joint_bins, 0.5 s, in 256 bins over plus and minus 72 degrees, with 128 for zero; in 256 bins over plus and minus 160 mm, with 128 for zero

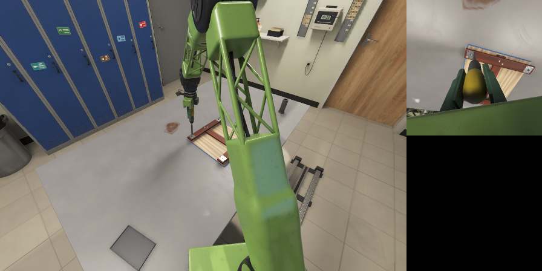R joints -13 36 101 2 41 -57, 830 190 181, 1 3 -100, 94 -35 0, 34. Torso joints 580. Base. Head -5 42. Camera 23 187 748, 74 -7 -67, -9 -100 0

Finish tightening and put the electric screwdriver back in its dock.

128 128 128 128 128 128 55 128 128 128 128 128 128
